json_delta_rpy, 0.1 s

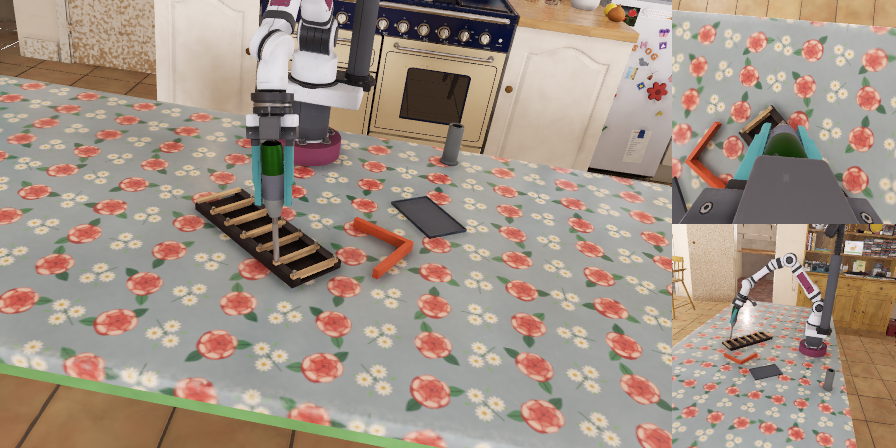R 508 24 140, 34 15 -93, 9 -99 -13, 37. Camera 1395 191 644, -86 -6 -51, -13 98 12

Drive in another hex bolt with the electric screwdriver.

{"arm": {"position": {"x": -3.1, "y": -4.4, "z": -0.5}, "rotation": {"roll": 2.2, "pitch": -1.4, "yaw": 0.0}, "grip": 0.00}}
